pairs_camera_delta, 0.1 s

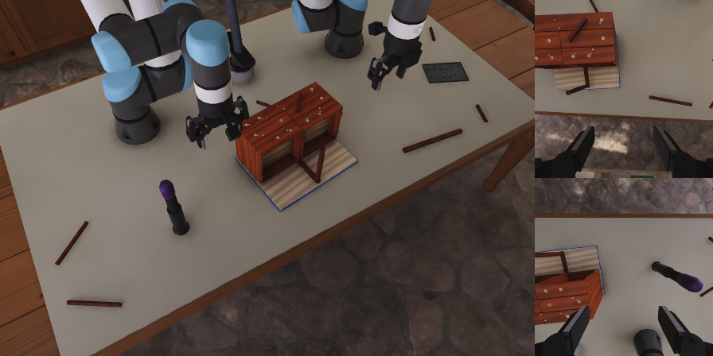R -112 -99 1015, -1 55 84, -87 41 -28, 85. L 306 -251 1084, 1 54 84, 84 -46 29, 76. Camera 1119, 0 -55 -83

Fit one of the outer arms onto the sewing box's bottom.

R: position x=+0 y=+0 z=+0 | L: position x=+28 y=-4 z=+20 rotation rx=+0.0 ry=-5.5 rz=-8.3 grip=-40
